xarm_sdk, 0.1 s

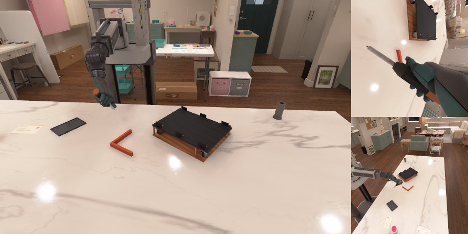R 666 117 152, 49 -43 -76, 26 90 -34, 0, tips 65 96 78, 21 42 86, 5 34 79, -11 32 75, -28 39 72. Base. Camera 1411 545 573, -85 -8 -52, -9 100 -1
arm.set_servo_cartesian([666.4, 117.5, 152.4, -156.0, 33.4, 177.9])
arm.set_gripper_position(0)
arm.move_thumb(64.5, 96.5, 78.1)
arm.move_index(21.2, 42.0, 86.2)
arm.move_middle(4.7, 34.2, 79.4)
arm.move_ring(-10.9, 31.6, 74.5)
arm.move_little(-27.9, 38.8, 71.7)
base.move(0.0, 0.0, 0.0)

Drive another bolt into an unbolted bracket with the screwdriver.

arm.set_servo_cartesian([657.0, 168.6, 165.1, -156.4, 37.8, 179.3])
arm.move_thumb(64.2, 95.5, 79.8)
arm.move_index(21.2, 40.4, 81.4)
arm.move_middle(5.0, 34.4, 73.7)
arm.move_ring(-10.8, 32.1, 68.9)
arm.move_little(-27.9, 38.3, 69.1)
